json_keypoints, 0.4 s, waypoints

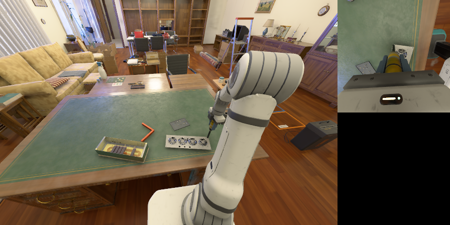R 464 -203 150, 1 1 -100, -100 -3 -1, 33. Base. Camera 6 140 709, 74 -9 -66, -12 -99 0
{"arm": {"points": [463.1, -203.9, 270.5, 490.6, -202.5, 150.7, 437.6, -204.0, 150.2]}, "base": [0.0, 0.0, 0.000]}

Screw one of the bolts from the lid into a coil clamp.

{"arm": {"points": [462.3, -203.8, 270.2, 473.2, -202.8, 150.3, 453.2, -203.4, 150.2]}, "base": [0.2, 0.0, 0.000]}
